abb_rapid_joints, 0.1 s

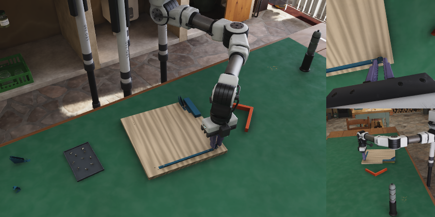R joints 0 91 91 75 88 89 136, 724 -374 43, 0 0 -100, 52 85 0, 15. Torso joints 544. Base. Camera 1009 -1105 896, -43 61 -67, 82 58 0
MoveAbsJ [0.1,91.2,91.3,75.2,88.5,89.0,136.2], vmax, fine, tool0;
g_MoveTo 15.4;
Set_torso [544.5];
Set_base [0.0,0.0,0.0];

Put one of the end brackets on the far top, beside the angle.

MoveAbsJ [0.0,90.8,91.6,75.2,88.7,88.6,136.3], vmax, fine, tool0;
g_MoveTo 11.7;
Set_base [0.1,0.2,0.0];
